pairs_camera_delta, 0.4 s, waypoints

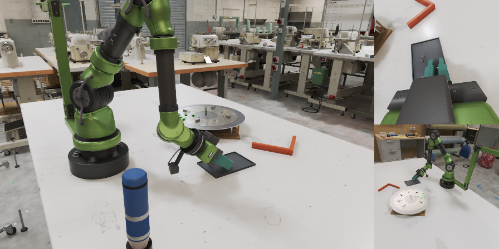R 110 109 778, 69 45 56, 46 32 -83, 13. Camera 401, 1 -94 -35

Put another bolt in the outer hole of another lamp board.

position x=+0 y=+4 z=+2 grip=-13
